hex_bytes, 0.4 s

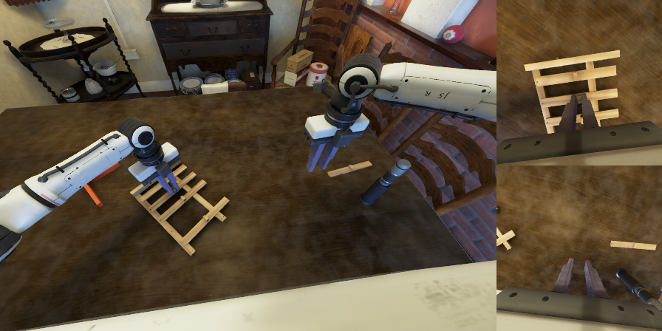R 197 427 328, 0 100 0, 97 0 24, 28. L -263 564 332, 1 100 0, 63 0 77, 12. Base. Head -7 53. Camera 593, 0 79 61, 100 0 0

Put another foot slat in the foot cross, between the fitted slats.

8C1ADE9068008007CCC7C800800800800800800D49800800800800800
